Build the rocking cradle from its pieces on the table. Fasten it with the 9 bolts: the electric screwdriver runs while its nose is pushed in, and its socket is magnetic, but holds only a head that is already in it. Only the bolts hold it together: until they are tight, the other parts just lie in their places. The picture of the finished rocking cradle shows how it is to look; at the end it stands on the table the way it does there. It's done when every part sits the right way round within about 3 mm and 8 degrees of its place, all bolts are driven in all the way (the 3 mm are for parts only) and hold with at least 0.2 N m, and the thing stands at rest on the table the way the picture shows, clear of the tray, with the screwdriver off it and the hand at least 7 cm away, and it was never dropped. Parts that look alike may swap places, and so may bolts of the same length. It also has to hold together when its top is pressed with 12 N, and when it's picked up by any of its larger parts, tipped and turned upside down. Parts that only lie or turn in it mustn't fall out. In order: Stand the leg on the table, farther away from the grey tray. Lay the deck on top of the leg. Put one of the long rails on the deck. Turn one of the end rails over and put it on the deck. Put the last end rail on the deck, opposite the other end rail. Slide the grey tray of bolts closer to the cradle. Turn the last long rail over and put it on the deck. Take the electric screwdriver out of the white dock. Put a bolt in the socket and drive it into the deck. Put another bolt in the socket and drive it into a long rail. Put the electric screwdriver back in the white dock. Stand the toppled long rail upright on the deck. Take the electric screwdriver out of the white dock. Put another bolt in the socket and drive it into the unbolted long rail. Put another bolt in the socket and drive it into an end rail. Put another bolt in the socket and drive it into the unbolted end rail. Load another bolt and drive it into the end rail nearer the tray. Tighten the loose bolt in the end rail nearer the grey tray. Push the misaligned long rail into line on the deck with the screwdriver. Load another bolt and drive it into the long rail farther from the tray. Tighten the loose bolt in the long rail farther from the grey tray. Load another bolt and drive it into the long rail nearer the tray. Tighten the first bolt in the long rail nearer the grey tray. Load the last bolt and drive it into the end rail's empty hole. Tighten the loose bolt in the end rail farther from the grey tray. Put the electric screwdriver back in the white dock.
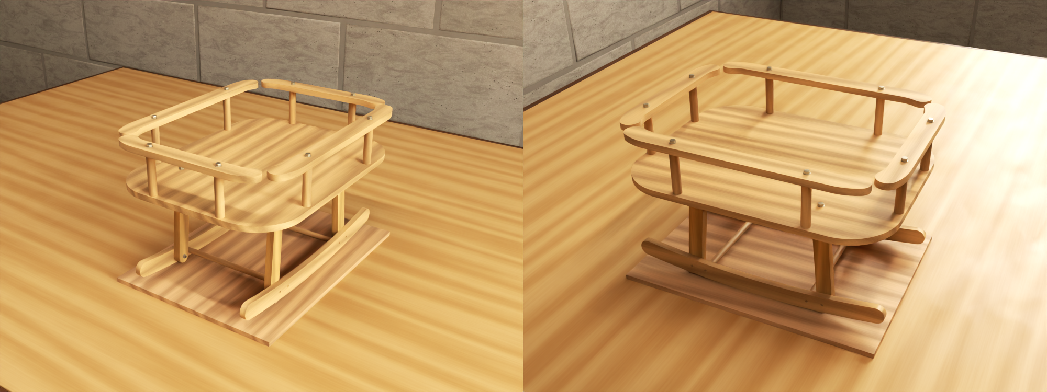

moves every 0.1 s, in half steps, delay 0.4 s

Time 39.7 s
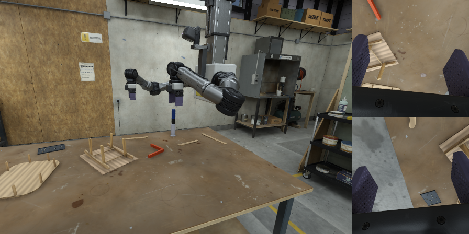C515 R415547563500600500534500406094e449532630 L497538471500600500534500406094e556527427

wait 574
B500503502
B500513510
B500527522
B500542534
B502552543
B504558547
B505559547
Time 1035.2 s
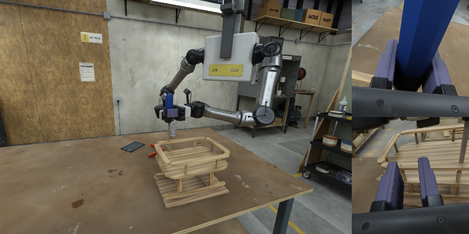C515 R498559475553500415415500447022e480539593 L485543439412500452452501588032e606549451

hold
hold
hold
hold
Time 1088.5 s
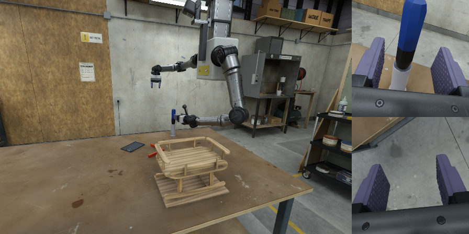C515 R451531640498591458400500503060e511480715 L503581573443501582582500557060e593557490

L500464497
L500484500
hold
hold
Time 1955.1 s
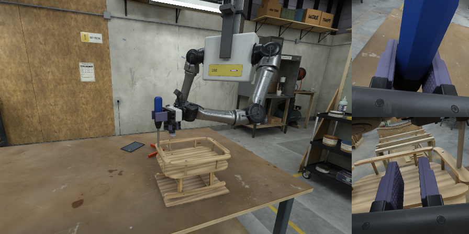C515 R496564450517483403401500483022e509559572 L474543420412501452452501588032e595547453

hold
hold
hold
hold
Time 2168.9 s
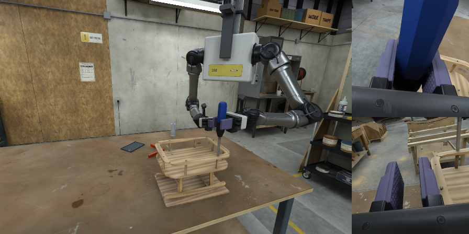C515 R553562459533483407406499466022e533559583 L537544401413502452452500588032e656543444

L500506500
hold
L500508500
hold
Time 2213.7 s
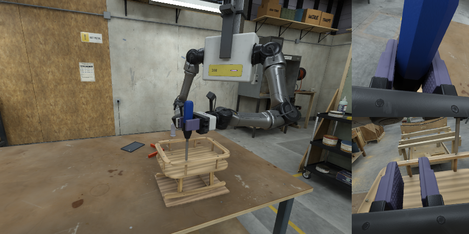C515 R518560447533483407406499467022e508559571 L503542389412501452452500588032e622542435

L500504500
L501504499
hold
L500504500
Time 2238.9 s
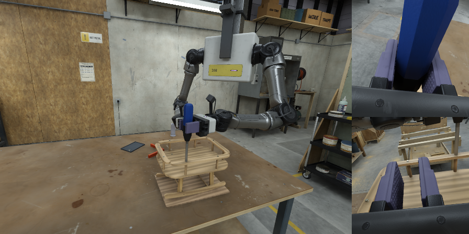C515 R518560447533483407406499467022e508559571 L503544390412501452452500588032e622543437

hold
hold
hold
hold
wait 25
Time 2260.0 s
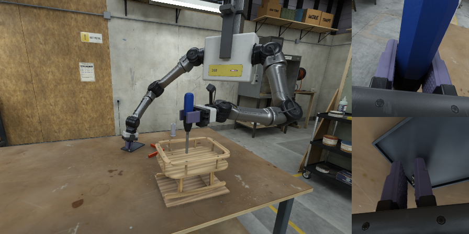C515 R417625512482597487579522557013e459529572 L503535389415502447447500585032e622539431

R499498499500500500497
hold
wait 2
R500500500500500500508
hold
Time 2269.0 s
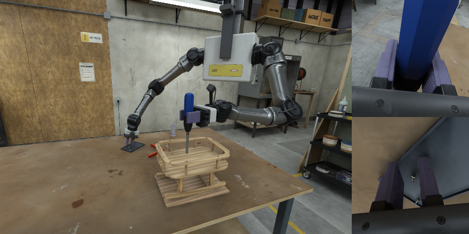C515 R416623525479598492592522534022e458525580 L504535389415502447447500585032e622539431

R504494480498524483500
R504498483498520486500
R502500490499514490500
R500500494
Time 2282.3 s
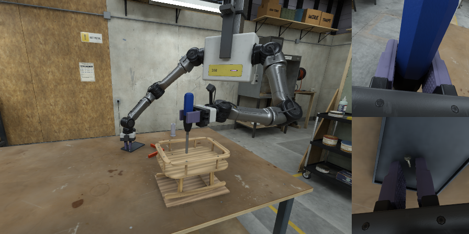C515 R417627515500600493600500502016e460531566 L503535389415502447447500585032e622539431

R499502499500500500497
hold
R499502499500500500497
hold
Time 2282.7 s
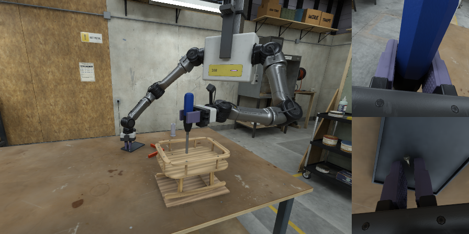C515 R417627515500600493600500502014e460531566 L503535389415502447447500585032e622539431

R500502500499500501497
R500502500
hold
hold
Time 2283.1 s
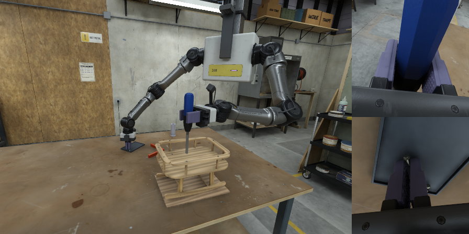C515 R417627515500600493600500502005e460531566 L503535389415502447447500585032e622539431

hold
R500502500500500500508
hold
hold
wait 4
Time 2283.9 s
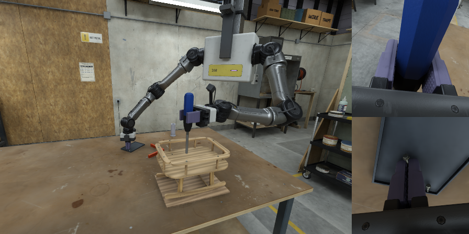C515 R417627515500600493600500502002e460531566 L503535389415502447447500585032e622539431

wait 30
R501492499 L500488506
R501474499 L498472515
R503456497497508497500 L494460538e500496497
R506448495492520491500 L489458567
R517450492485536484500 L487464586500502500500
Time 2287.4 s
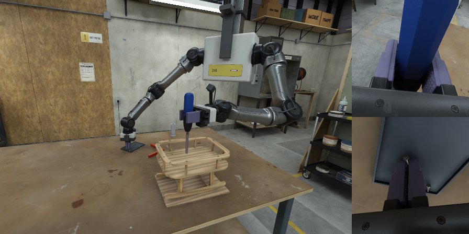C515 R417627515500600493600500502002e460531566 L503535389415502447447500585032e622539431

R533456486481548479500 L488470590
R546460479481554474500 L486478591
R553466475481556471500 L486484594499502501500
R556470475483556470500 L483488600
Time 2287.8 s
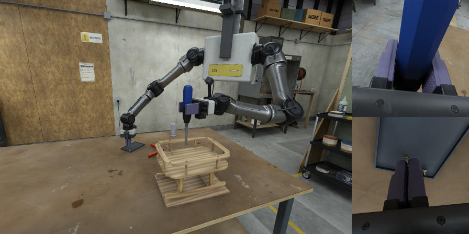C515 R418619514502599490600498495002e458527572 L502528397415502447447500585032e622538431

R563474477484554465500 L484488601500502500500
R566476474486552461500 L484492601
R568476473488550460500e513502529 L482498601
R568478473490550460500 L482502601501502501500
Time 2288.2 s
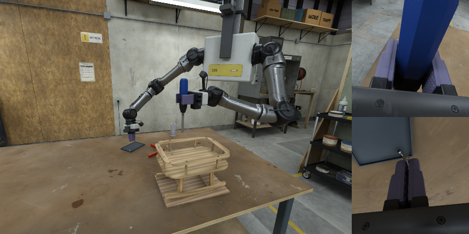C515 R427610510512596474589478459002e459525582 L500523417414502449449501586032e618542436

R565478473490548457500 L483506603
R568478470492546453500 L484510601500502500500
R569478472495544453500 L483514597
R572476472496542452500 L482522590500502500500
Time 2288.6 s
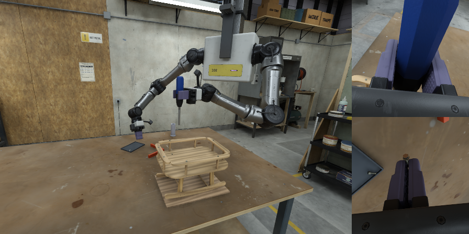C515 R439605506522589459562455436002e462525589 L497521437414502449449501586032e611548445

R572476472496540449500 L482532587
R571478470497538446500 L487538569500502500500
R568478470498536445500 L491540544
R565474470500532443500 L496530520
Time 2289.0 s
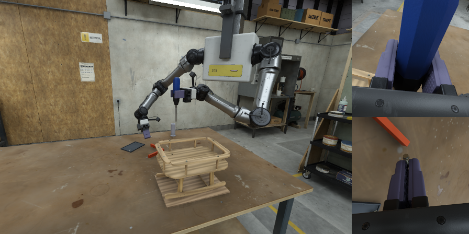C515 R456600499533575443512437424002e466528593 L493524461413502450450500587032e605553459

R565470473501530442500 L498514507500502500500
R562466473501528442500
R559464470502524441500
R555462468504520439500
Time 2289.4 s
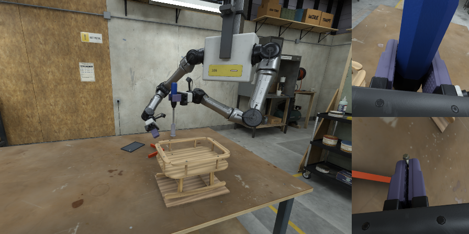C515 R471595493541559431465440428002e473533595 L490532476413502451451500587032e603556470

R551462470505518441500
R541466473503514451500
R526472481503510462500
R513480491501506477500
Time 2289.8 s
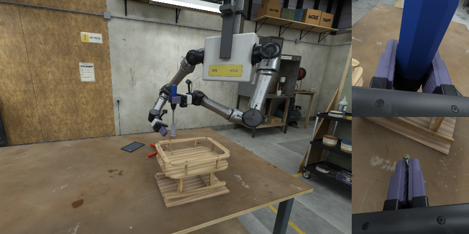C515 R484588487548540422429465439002e479538596 L490534477412502452452500588032e603556471

R504490496500502492500
hold
hold
hold
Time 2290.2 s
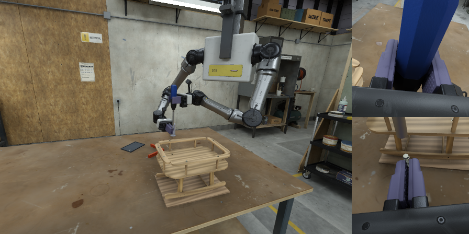C515 R493581481551524417415496447002e484542594 L490534477412502452452500588032e603556470

hold
hold
hold
hold
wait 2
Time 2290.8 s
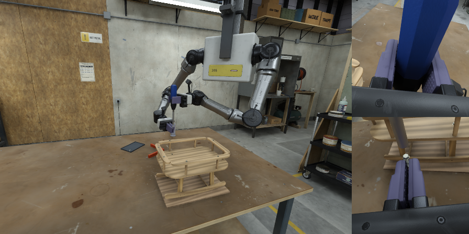C515 R494579481551522417415500447002e484542594 L490534477412502452452500588032e603556470

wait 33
R500494497e493494498
R502486496497500500500
R500482497496500498500
R500484497
R500484497
R500482497
R500480497
R500482500499500499508
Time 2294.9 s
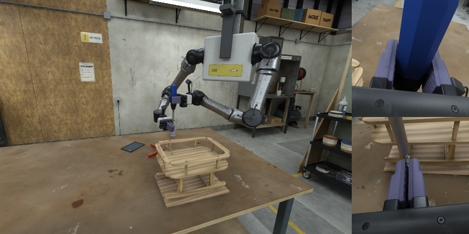C515 R494577480551521417415499447002e483541595 L490534477412502452452500588032e603556471

R500486500
R501492499499498499508
R502494496490498495500
R500494494482500489500
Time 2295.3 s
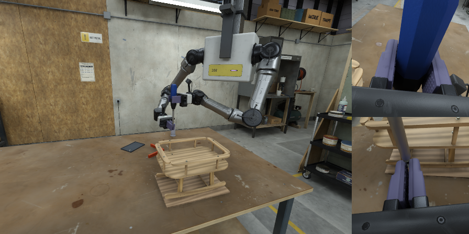C515 R494575480551521417415500447003e482540595 L490533477412501452452500588032e603556470

R503494494475500485500
R503494494475502485500
R502496496482502489508
hold
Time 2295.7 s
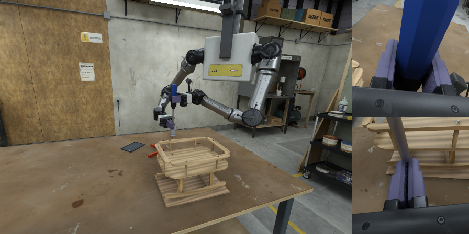C515 R494573479552519417415499447002e482540595 L489532477412501452452500588032e603556470

R501500499
R501504499500498500500
R501504499
hold
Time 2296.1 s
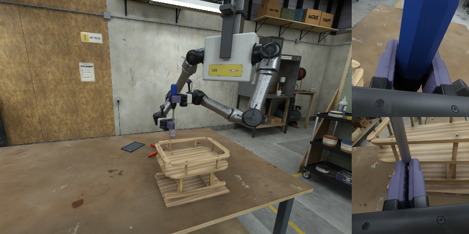C515 R494573479552502415415500448003e492547592 L490533477412501452452500588032e603556470

hold
hold
hold
hold
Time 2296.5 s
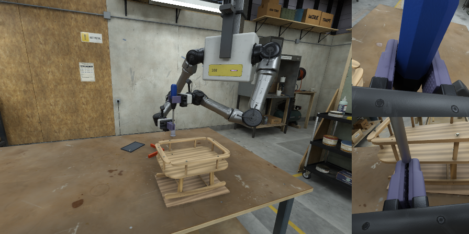C515 R495574478553501415415499447002e493548592 L490533477412501452452500588032e603556470

hold
hold
hold
hold
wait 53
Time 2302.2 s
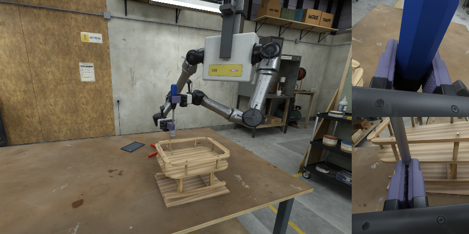C515 R495574478553501415415499447002e493548591 L490533477412501452452500588032e603556470

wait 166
R500500500
R500502500500500500520
R500502500
R500502500
hold
hold
hold
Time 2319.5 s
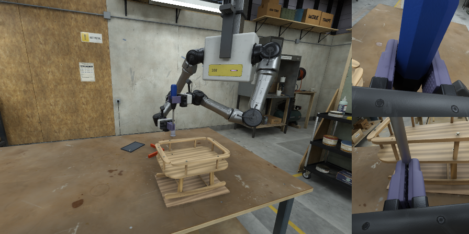C515 R495575478553501415415499447002e493548591 L490533477412501452452500588032e603556470

hold
R495500507
R489502515
R486502521
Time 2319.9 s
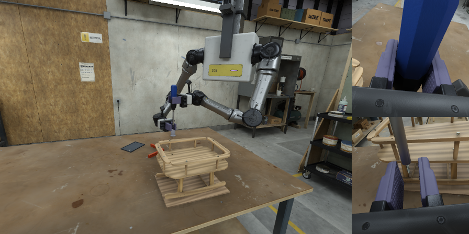C515 R495575478553501415415499447022e493548591 L490534477412502452452500588032e603556471

R486504521
R489504515 L507488493
L516474485
R510498505499502499500 L534468469
R527494508494506497500 L553470454
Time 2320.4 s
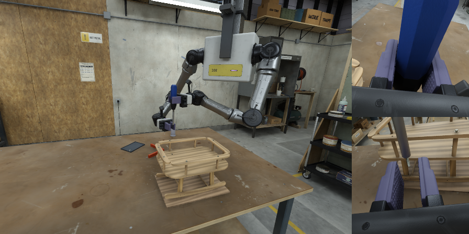C515 R493575481553501415415499447022e493547593 L490534477412502452452500588032e603556470

R551492502493510495500 L569482445
R574486486493510495500 L572490442
R586482475493510495500 L569498439
R586478472492510497500e558518501 L571508438
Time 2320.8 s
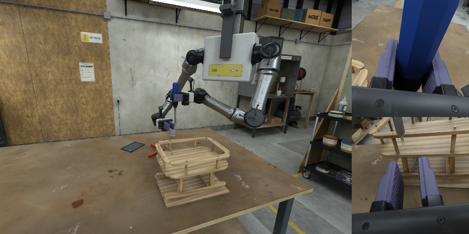C515 R492575483552501415415499448022e493547595 L493529474412502452452500588032e606556467

R589480473492510497500 L565524446
R590486471493510495500 L553540457
R589488473493508495500 L535546470500498500500
R587490477492508497500 L516544485
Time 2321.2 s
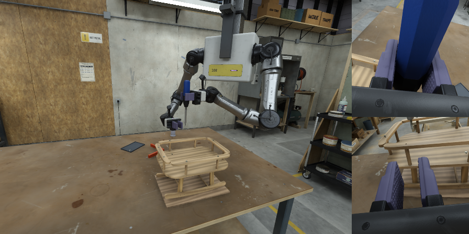C515 R506573481546495411411500454022e505550597 L508527461412502452452500588032e621555457

R573496490493510498500 L503528497
R552504506494510497500 L500512500
R529508511496506498500
hold
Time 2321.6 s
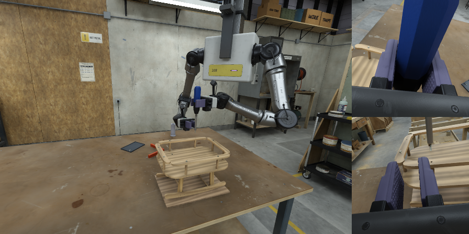C515 R526569475539488409408500460022e519554595 L520534452412502452452500588032e637553453

R500500500
hold
hold
hold
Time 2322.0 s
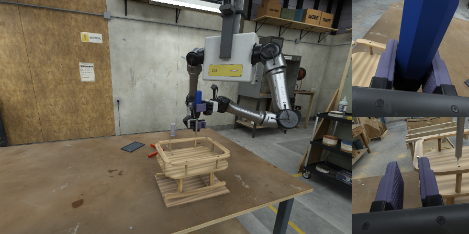C515 R537569475534484407406500466022e534554595 L520538451413502452452500587032e639553454

hold
hold
hold
hold
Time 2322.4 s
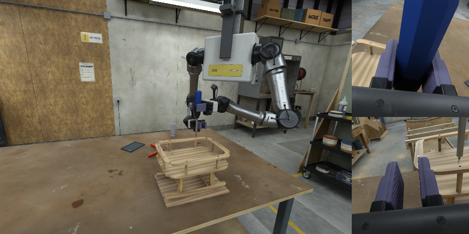C515 R538570475533483407406499466022e535554595 L520538451413502452452500587032e639553454

hold
hold
hold
hold
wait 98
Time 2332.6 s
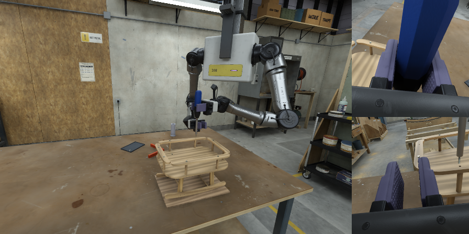C515 R538570475533483407406499466022e535554595 L520538451413502452452500587032e639553454

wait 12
L499500499
L499502496
L497504494
L497504494
hold
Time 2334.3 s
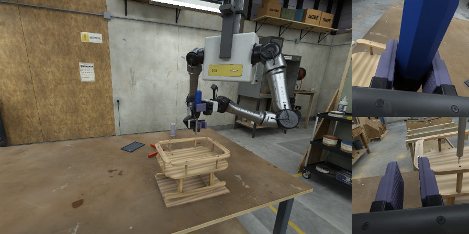C515 R538570475533483407406499466022e535554595 L520538451413502452452500587032e639553454

L500500500
L500500500
hold
hold
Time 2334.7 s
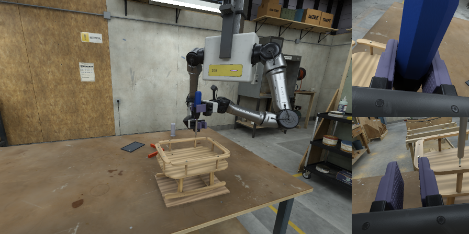C515 R538570475533483407406499466022e535554595 L520539450413502452451500587032e638553454

hold
hold
hold
hold
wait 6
